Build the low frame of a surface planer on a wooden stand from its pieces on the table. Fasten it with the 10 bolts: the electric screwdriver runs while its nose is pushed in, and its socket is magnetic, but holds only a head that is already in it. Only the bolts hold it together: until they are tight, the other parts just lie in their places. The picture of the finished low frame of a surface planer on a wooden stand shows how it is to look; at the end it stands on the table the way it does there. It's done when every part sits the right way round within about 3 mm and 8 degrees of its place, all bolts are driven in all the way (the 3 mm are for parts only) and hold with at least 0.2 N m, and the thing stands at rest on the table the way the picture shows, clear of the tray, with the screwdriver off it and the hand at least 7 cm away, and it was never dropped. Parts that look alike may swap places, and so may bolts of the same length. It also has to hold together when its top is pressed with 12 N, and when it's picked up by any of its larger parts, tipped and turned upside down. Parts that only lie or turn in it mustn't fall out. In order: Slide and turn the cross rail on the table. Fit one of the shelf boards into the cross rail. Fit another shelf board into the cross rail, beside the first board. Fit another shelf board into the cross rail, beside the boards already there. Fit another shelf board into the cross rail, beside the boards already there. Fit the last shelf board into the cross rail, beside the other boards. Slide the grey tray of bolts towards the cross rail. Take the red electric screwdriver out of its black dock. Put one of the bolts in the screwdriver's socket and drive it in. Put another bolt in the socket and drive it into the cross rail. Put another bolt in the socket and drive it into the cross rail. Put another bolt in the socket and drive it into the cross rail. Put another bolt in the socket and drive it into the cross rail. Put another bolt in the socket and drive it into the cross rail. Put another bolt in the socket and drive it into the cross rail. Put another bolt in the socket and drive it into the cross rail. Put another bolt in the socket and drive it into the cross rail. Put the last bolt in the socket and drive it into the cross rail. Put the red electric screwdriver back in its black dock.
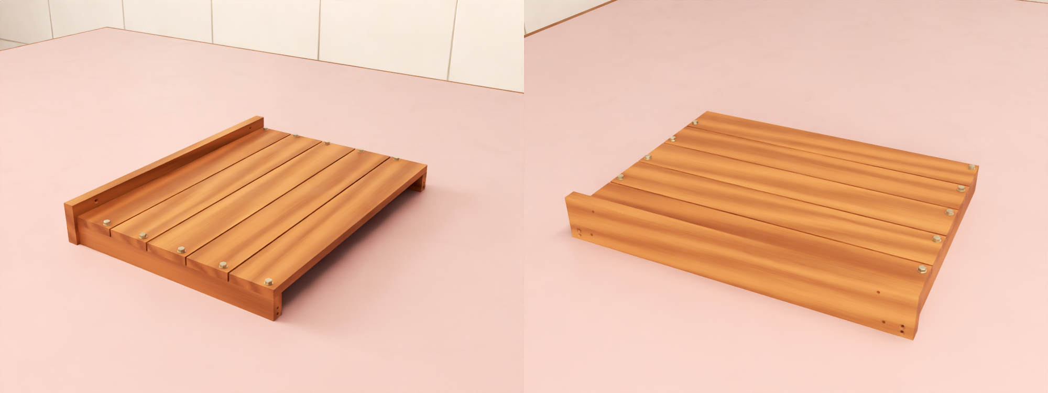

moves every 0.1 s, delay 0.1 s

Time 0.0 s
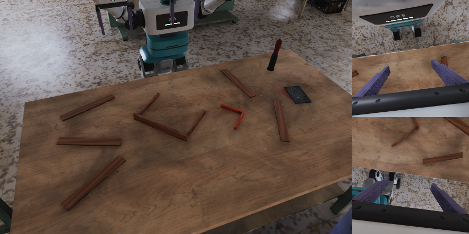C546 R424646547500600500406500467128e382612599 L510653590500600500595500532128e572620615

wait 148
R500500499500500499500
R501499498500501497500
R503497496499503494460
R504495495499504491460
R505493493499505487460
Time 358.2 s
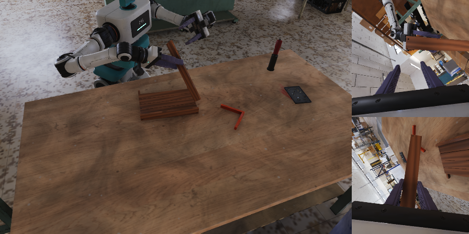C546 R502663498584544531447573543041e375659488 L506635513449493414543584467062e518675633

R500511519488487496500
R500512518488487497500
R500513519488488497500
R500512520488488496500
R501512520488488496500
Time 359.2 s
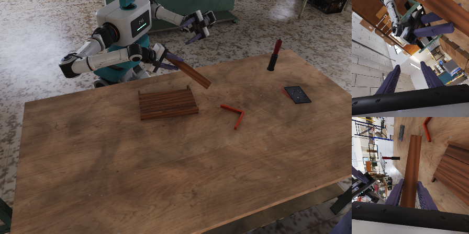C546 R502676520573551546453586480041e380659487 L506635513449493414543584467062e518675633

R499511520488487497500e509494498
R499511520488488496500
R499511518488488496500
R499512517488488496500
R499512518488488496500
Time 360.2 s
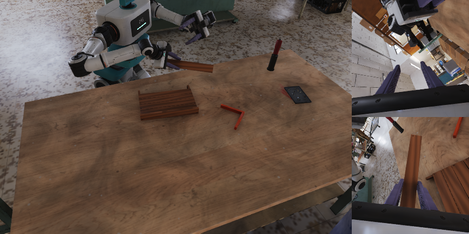C546 R502690541557566549486567427041e392656485 L507635513449493414543584467062e518675634

R500511518488488496500
R500511518488488496500
R500512518488488497500
R500513518488488497500
R500513518489488496500
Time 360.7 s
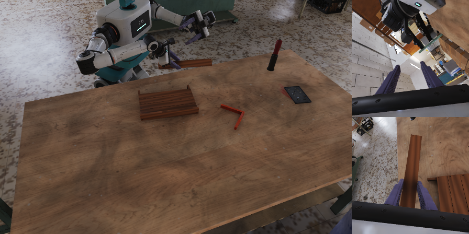C546 R502696551550573546509548413041e402653485 L506635513449493414543584467062e518675633

R500512518489488496500
R500512518488488496500
R500512518488488496500
R500511518488488496500
R500511518488488496500e524490508
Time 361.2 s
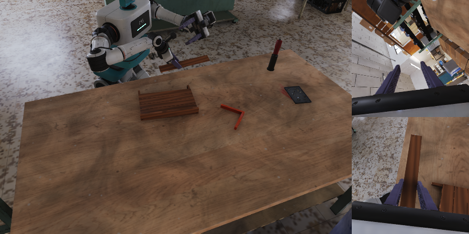C546 R502703561546580539533526409041e413650487 L506635513449493414543584467062e518675633

R501511518488488496500
R501510516489488496500
R500510514490489497500
R500508512491491498500
R500505509494494498500
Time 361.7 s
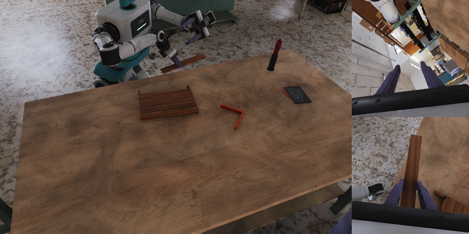C546 R502709570543585531554503416041e426646491 L506635513449493414543584467062e518675633

R500503505496496498500
hold
R500500501
R500500500
hold
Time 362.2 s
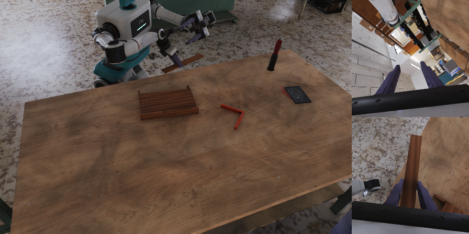C546 R503711573543586528560496420041e430644493 L506635513449493414543584467062e518675633

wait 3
R500500499 L499500499 B500500495
R498500496500502500500 L495500496500501500500 B500500484
R494500490500504500500 L487500489500504500500 B500500470
R491499485500505500500 L480500484500505500500e491491483 B500500457
R489499484501505500500 L477500483500505500500 B500500445
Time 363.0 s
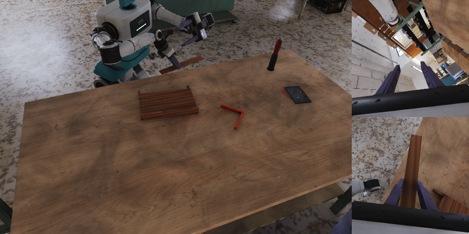C546 R499711567545586524553496416041e422645492 L499635507443493418540584464062e517674626

R488500486500505500500 L478500486500505500500 B500500437
R489500488500504500500 L481500489500504500500 B500500432
R492499491500503500500 L486499493500503500500 B500500429
R495500495 L491499497 B500500429
B500500433
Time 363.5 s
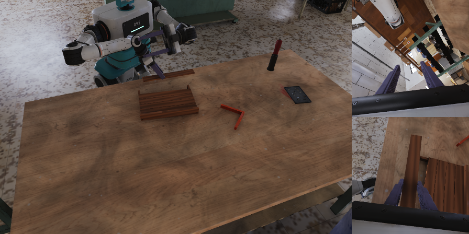C546 R476711542550586509523496403041e381646493 L456635485419493442526584453062e507670593

R502500502 L503501501 B500500440
R506499504500499500500 L510501502500498500500 B500500449
R510499506500497500500 L516500503500497500500 B500500460
R513500508500496500500 L521500503500496500500 B500500472
R516500509500495500500e519495499 L526500503500495500500 B500500487
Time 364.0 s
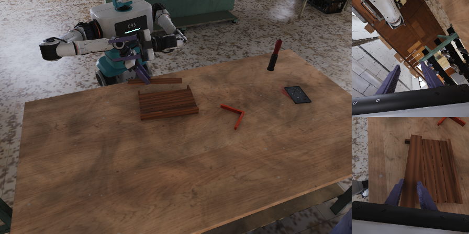C546 R459711531551586499504496400041e356646503 L428635480409493459517584449062e501671575

R518500509500494500500 L528500504500494500500
R516500509500495500500 L526500504500495500500
R510499506500497500500 L516500503500497500500
L506500502
R500500500 Le504498502
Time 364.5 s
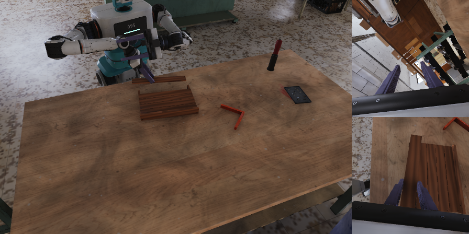C546 R465711535551586502510496401041e363644503 L438635481412493453520584450062e509675578

hold
R500500501 L501499500
hold
hold
hold
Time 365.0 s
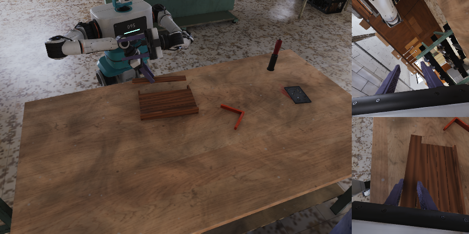C546 R465711535551586502510496401041e363644503 L438635481412493453520584450062e510674579

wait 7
R501501500
R501503501
R501504501
R500503501
R500502501
hold
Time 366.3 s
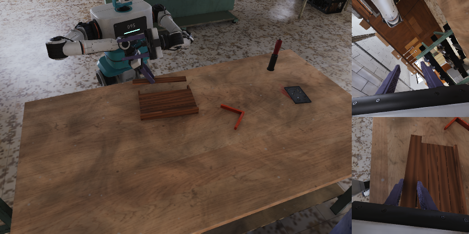C546 R466713535551586502510496401041e364645503 L438635481412493453520584450062e510674579

R500500501500499500500
hold
hold
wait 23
R501501500
R503503500
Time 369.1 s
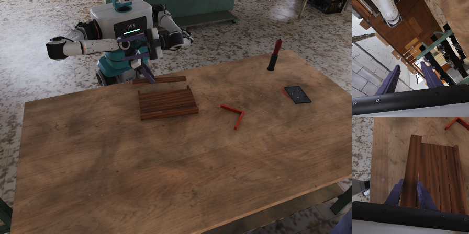C546 R466713535551586503511496401041e364645503 L438635481412493453520584450062e510674579

R506507501
R509511501
R510514501501500499500
R510516502
R508516502
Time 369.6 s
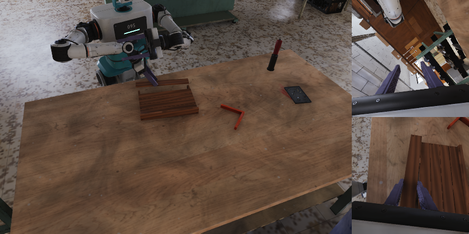C546 R470718536551586503511497401041e368648502 L438635481412493453520584450062e510674579

R505515501
R502513500
R501510500
R500508500
R500505499
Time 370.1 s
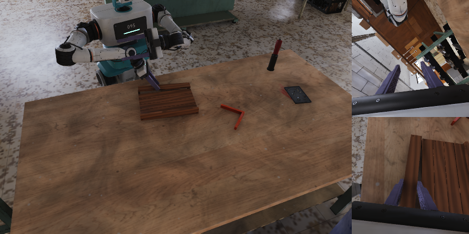C546 R472726536551586503511497401041e372652501 L438635481412493453520584450062e510674579

R500503499
R500502499
R500502499
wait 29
R500502500
hold
R499502500
hold
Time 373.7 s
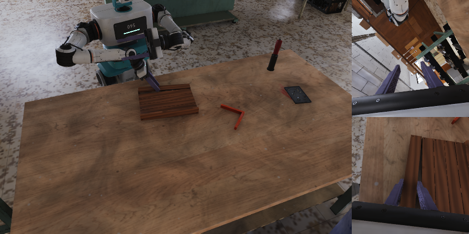C546 R472727536551586503511497401041e372653501 L438635481412493453520584450062e510674579

hold
R499502500500501500514
R499502500500501500504
hold
R500499500
R502495499
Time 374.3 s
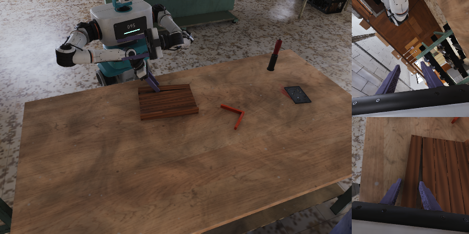C546 R472727536551586503511497401047e372653501 L438635481412493453520584450062e510674579

R504492501499499500500
R508491502498499500500
R515492504497499500500e519490503
R523493506495498499500
R529495509494497499500
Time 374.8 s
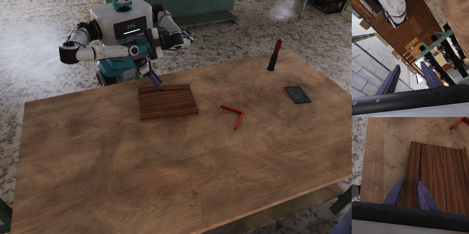C546 R477723537551586501512493401045e376650501 L438635481412493453520584450062e510674579

R530497509494497499480
R525499506495498499500
R517500504496498499500
R508501502
R502502501
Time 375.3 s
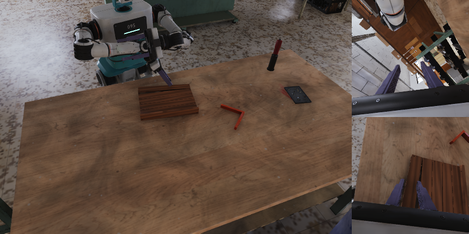C546 R490722541552585495517484403027e392648505 L438635481412493453520584450062e510674579

R500503500
R499505500
R499506500
R499506500
R500506500
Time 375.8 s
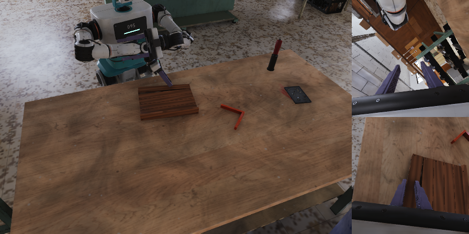C546 R490724541553585495517484403025e393649505 L438635481412493453520584450062e510674579

R500505500
R500503498
R501501496
R501501494
R501501493
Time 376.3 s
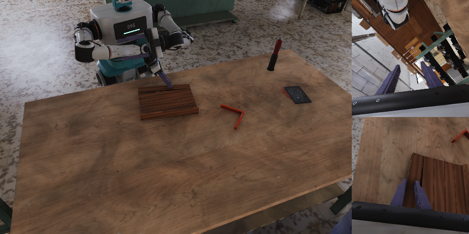C546 R490726540553585495517484403025e393650504 L438634481412493453520584450062e510674579

R502502494
R501502496
R501502497
R500502497
R500502496
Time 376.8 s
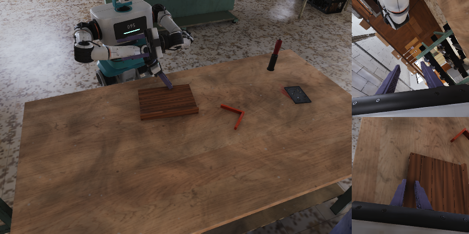C546 R490726538553585495517484403026e392651504 L438634481412493453520584450062e510674579

hold
R500502498
R500502499
R500502500
R500501501
R500499501
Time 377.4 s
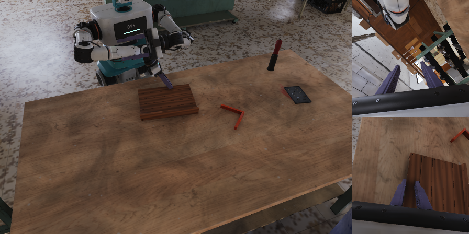C546 R490726538553585495517484403026e392651504 L438635481412493453520584450062e510674579

R499495501
R496490500
R491486499501500500537
R484483498503500501500
R478479497504500501500
